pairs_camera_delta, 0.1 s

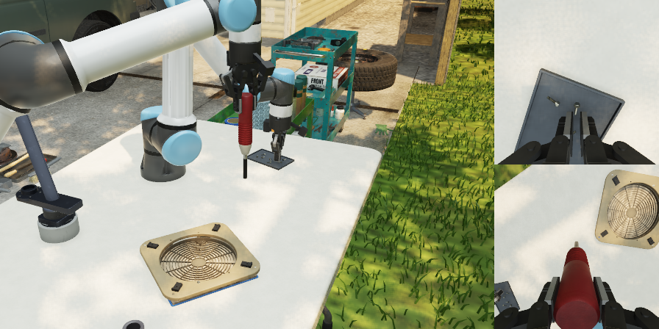R -4 -153 1170, 0 91 42, -80 26 -54, 35. L 106 -36 1659, -4 89 45, -30 42 -86, 7. Camera 732, 1 -90 -44

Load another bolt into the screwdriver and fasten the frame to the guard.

R: position x=+0 y=-1 z=-1 grip=-10 | L: position x=+0 y=+6 z=+3 rotation rx=-0.4 ry=+0.6 rz=-0.1 grip=+1
